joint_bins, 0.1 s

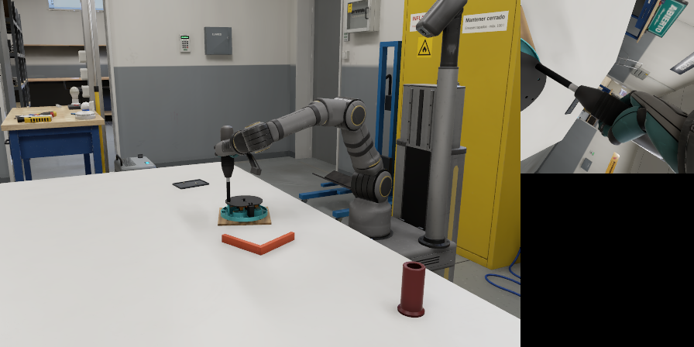R joints -20 23 -7 81 -70 91 27, 489 -90 183, -49 -80 -36, 85 -52 0, 0, tips 13 38 101, 17 43 102, 4 33 100. Torso joints 310. Base. Camera 931 1177 448, -38 -90 -23, -92 39 -1

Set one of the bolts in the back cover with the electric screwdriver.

128 128 128 128 128 128 128 0 128 128 128 128 128 128 128 128 128 128 128 128 128
